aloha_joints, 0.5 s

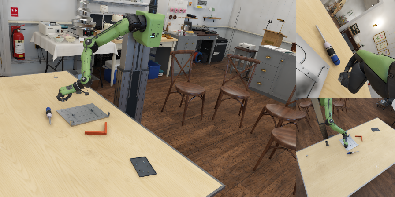R joints -33 52 73 -69 97, 102 -677 829, -42 -26 -87, 9 -97 24, 0, tips 18 39 106, 20 50 107, 7 45 63, -10 43 56. Torso joints 831. Base. Camera 1749 -1151 1657, -74 54 -40, 53 84 15
[-0.580, 0.907, 1.267, -1.200, 1.695, 0.00, 0.018, 0.039, 0.106, 0.020, 0.050, 0.107, 0.007, 0.045, 0.063, -0.010, 0.043, 0.056, 0.831, 0.000, 0.000, 0.000]

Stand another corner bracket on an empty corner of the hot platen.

[-0.567, 0.904, 1.263, -1.205, 1.684, 0.00, 0.020, 0.048, 0.101, 0.021, 0.042, 0.102, 0.007, 0.045, 0.063, -0.010, 0.042, 0.056, 0.831, -0.001, 0.000, 0.000]
